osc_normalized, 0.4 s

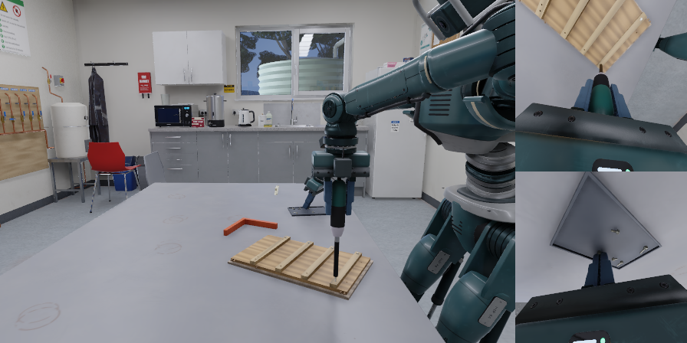R 426 -337 18, 38 -22 -90, 50 87 0, 2. L 408 261 191, 0 -1 -100, -100 1 0, 30. Base. Camera 529 948 404, 7 -98 -19, -100 -7 -1

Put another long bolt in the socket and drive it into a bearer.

[0.006, 0.005, 0.028, 0.000, 0.000, 0.000, 1.00, -0.001, -0.001, -0.014, 0.000, 0.000, 0.000, 1.00, 0.000, 0.000, 0.000]
